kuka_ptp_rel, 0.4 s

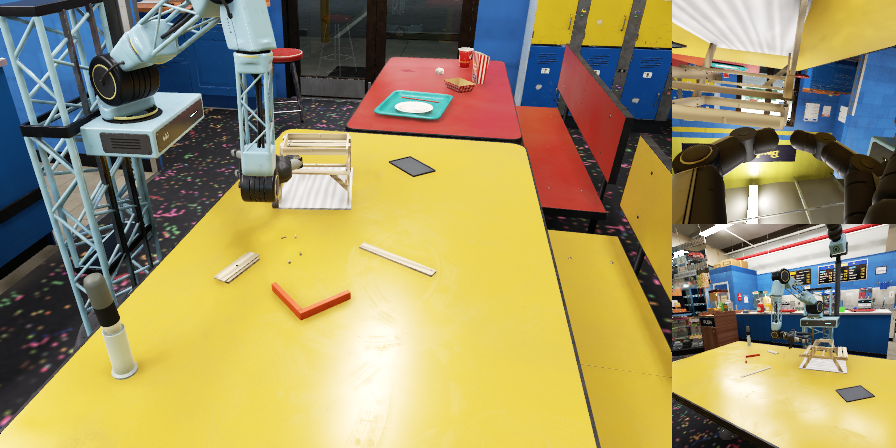R joints 24 53 -5 125 59 84 85, 459 45 149, -9 98 -17, -99 -10 -6, 12, tips 0 -18 161, 30 122 159, 0 17 164, -30 125 157. Torso joints 510. Base. Camera 826 -1326 729, -12 86 -49, 99 14 -1

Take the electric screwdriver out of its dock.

GRIP(152.3)
SET_thumb({thumb_x 0.0, thumb_y -55.1, thumb_z 6.9})
SET_index({index_x 0.0, index_y -24.3, index_z 14.0})
SET_middle({middle_x 0.0, middle_y 58.1, middle_z 5.7})
